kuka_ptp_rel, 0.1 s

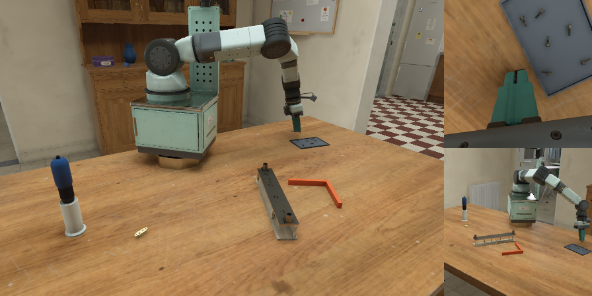R joints -98 76 52 86 -87 51 -103, -351 448 50, -4 24 -97, 97 26 2, 2. Camera 911 387 472, -89 -21 -40, -24 97 2

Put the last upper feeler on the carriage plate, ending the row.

PTP_REL {A1 0.99, A2 -0.48, A3 -0.51, A4 -0.13, A5 1.75, A6 1.37, A7 2.58}
GRIP(0.0)
